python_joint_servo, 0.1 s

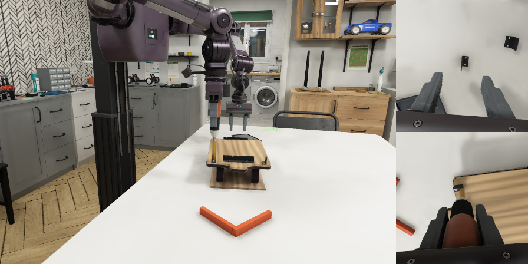R joints 97 48 -112 98 -73 2 124, 485 -246 213, 0 0 -100, -27 96 0, 34. L joints 84 37 -119 96 -58 -8 -100, 442 180 93, 0 0 -100, -92 -39 0, 50. Torso joints 825. Base. Camera 778 -1045 395, -39 89 -25, 92 40 1
right.servo_j([1.687, 0.841, -1.952, 1.714, -1.266, 0.035, 2.159])
right.gripper.move(0.034)
left.servo_j([1.463, 0.646, -2.069, 1.671, -1.015, -0.142, -1.739])
left.gripper.move(0.050)
torso.move(0.825)
base.move(0.000, 0.000, 0.000)

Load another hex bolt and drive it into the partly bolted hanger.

right.servo_j([1.678, 0.842, -1.929, 1.714, -1.284, 0.029, 2.609])
right.gripper.move(0.000)
left.servo_j([1.460, 0.651, -2.061, 1.674, -1.023, -0.145, -1.740])
torso.move(0.822)
